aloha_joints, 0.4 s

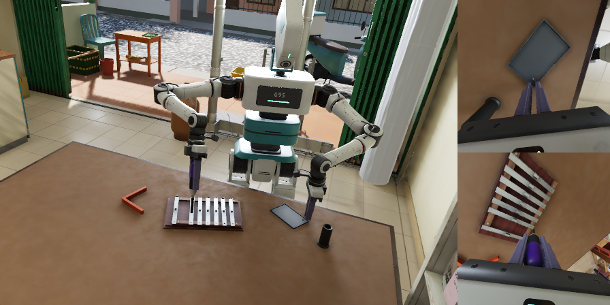R joints 80 69 -85 109 -109 70 -71, 522 -339 925, 39 2 -92, 84 41 37, 30. L joints 73 33 -93 91 -104 78 -33, 475 153 791, 0 0 -100, -100 4 0, 11. Torso joints 372. Base. Camera 1704 -251 1703, -89 3 -46, -2 100 9
[1.281, 0.580, -1.628, 1.580, -1.820, 1.358, -0.580, 0.08, 1.404, 1.198, -1.477, 1.896, -1.895, 1.214, -1.248, 0.24, 0.372, 0.000, 0.000, 0.000]

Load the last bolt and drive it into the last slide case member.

[1.276, 0.561, -1.629, 1.574, -1.825, 1.359, -0.558, 0.08, 1.405, 1.200, -1.475, 1.898, -1.893, 1.215, -1.248, 0.16, 0.372, 0.000, 0.000, 0.000]
